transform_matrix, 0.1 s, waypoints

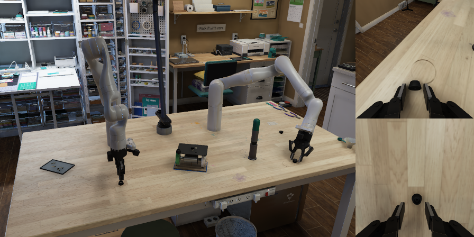R 478 -377 57, 0 0 -100, 100 0 0, 41. L 592 566 29, 31 -53 -79, -86 -52 0, 35. Camera 1773 -578 891, -86 33 -39, 35 94 1
right matrix: -0.003 1.000 0.002 0.478 1.000 0.003 -0.002 -0.377 -0.002 0.002 -1.000 0.057; gripper: 0.041
left matrix: 0.409 -0.856 0.315 0.592 -0.674 -0.516 -0.528 0.566 0.615 0.004 -0.789 0.029; gripper: 0.035

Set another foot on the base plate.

right matrix: -0.008 1.000 0.004 0.478 1.000 0.008 -0.005 -0.377 -0.005 0.004 -1.000 0.057
left matrix: 0.457 -0.855 0.244 0.593 -0.754 -0.518 -0.404 0.564 0.472 0.000 -0.882 0.031
